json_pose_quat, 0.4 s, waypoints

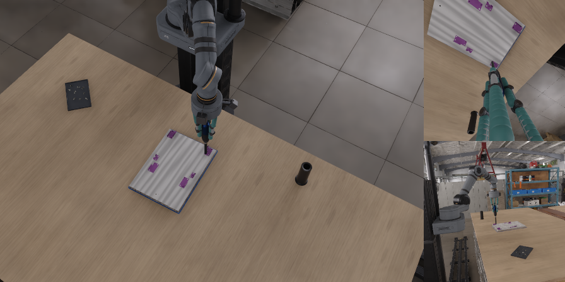R 466 359 165, 1 0 -100, -22 -97 0, 30. Base. Camera 1207 813 1475, -46 -27 -84, -52 85 2
{"arm": {"position": [0.466, 0.359, 0.165], "rotation": [0.000, -0.994, 0.113, -0.007], "gripper": 0.030}, "base": [0.000, 0.000, 0.000]}

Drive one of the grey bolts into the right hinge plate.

{"arm": {"position": [0.466, 0.358, 0.160], "gripper": 0.010}}
